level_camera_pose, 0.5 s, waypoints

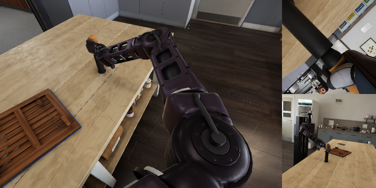R -229 376 665, 7 5 100, -99 15 6, 0, tips 30 48 87, 17 32 71, 4 33 70, -8 30 69, -18 29 67. Base. Head -51 50. Camera 1290, 0 77 64, 100 0 0
R443594416507505600401515506000t500500500i500500500m500500500r500500500l500500500 B500500500 E500500

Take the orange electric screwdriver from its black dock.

R442584416507505600401515506000t496514491i500506477m501505474r500505473l500505473
